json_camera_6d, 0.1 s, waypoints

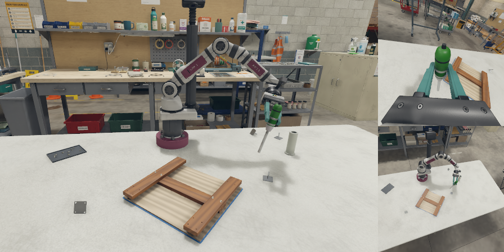R 309 -22 834, -25 68 -69, -96 -29 6, 31. Camera 1278, 2 -93 -36
{"arm": {"position": [0.309, -0.022, 0.834], "rotation": [0.156, -0.677, -0.720, -0.956, -0.286, 0.061], "gripper": 0.031}}

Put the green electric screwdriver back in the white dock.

{"arm": {"position": [0.413, -0.076, 0.915], "rotation": [0.214, -0.692, -0.689, -0.969, -0.064, -0.237], "gripper": 0.000}}
